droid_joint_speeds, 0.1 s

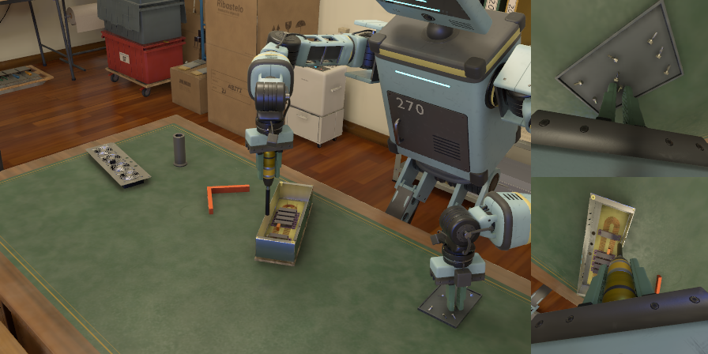R joints 124 18 -102 64 -78 85 -18, 619 -134 215, 0 0 -100, 89 -46 0, 33. L joints 75 53 -66 96 61 -90 88, 490 360 17, -1 14 -99, -75 65 10, 11. Torso joints 424. Base. Camera 1550 775 918, -62 -62 -48, -71 70 2

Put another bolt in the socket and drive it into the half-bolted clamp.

[0.00, 0.00, 0.00, 0.00, 0.00, 0.00, 0.00, 1.00, -0.03, 0.03, 0.07, -0.06, 0.13, 0.09, -0.11, 0.90, 0.000, 0.000, 0.000, 0.00]
